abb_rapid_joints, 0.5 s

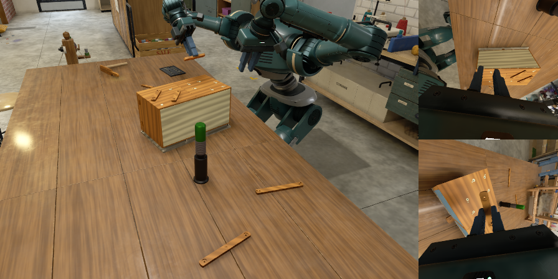R joints 106 37 -82 99 -56 65 -114, 438 -3 1034, 0 68 -73, 5 73 68, 15. L joints 135 61 -108 96 -48 95 117, 410 263 1057, 1 -39 -92, 98 -20 9, 23. Torso joints 256. Base. Camera 1030 961 1373, -48 -70 -53, -82 57 0
T_ROB_R: MoveAbsJ [106.0,37.2,-82.4,99.5,-55.8,65.4,-113.8], vmax, fine, tool0;
T_ROB_R: g_MoveTo 14.7;
T_ROB_L: MoveAbsJ [134.9,61.4,-108.0,96.3,-48.1,95.2,116.9], vmax, fine, tool0;
T_ROB_L: g_MoveTo 22.6;
Set_torso [255.7];
Set_base [0.0,0.0,0.0];

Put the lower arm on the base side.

T_ROB_R: MoveAbsJ [106.0,37.2,-82.4,99.5,-55.8,65.3,-113.8], vmax, fine, tool0;
T_ROB_R: g_MoveTo 0.5;
T_ROB_L: MoveAbsJ [134.9,61.4,-108.1,96.3,-48.2,95.3,116.9], vmax, fine, tool0;
Set_base [0.0,4.8,2.1];
